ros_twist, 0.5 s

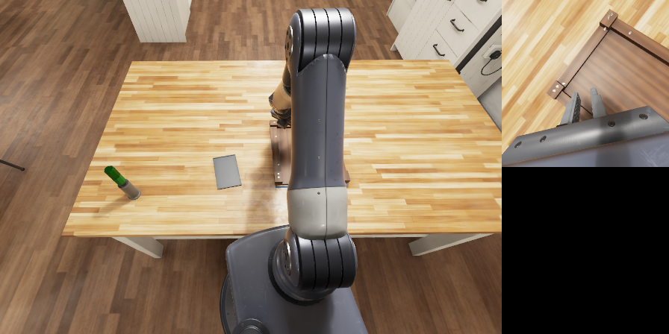R 579 -148 873, 27 -32 -91, -75 -66 1, 22. Base. Camera 8 139 1580, 50 -11 -86, -22 -98 0

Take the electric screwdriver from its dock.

twist: {linear: {x: -0.039, y: 0.220, z: 0.046}, angular: {x: 0.07, y: 0.13, z: 0.23}}
gripper: {position: 0.029}
cmd_vel: {linear: {x: 0.000, y: 0.000}, angular: {z: 0.000}}
